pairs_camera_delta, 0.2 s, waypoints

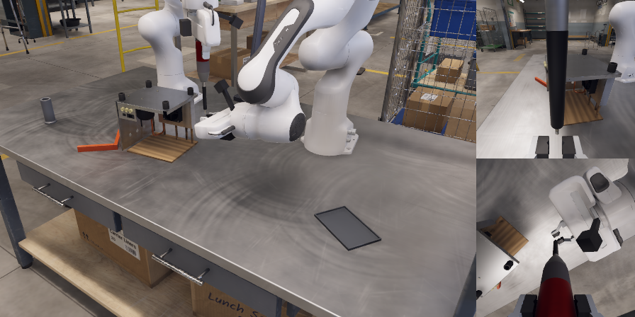R -91 -276 1057, 1 87 49, 35 45 -82, 34. L -83 -112 1139, -80 -13 58, 58 -39 71, 12. Camera 1408, 0 -88 -48

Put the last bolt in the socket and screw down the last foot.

R: position x=+0 y=-3 z=-1 rotation rx=+0.0 ry=-0.2 rz=-0.1 grip=-34 | L: position x=+3 y=+1 z=-2 grip=+18
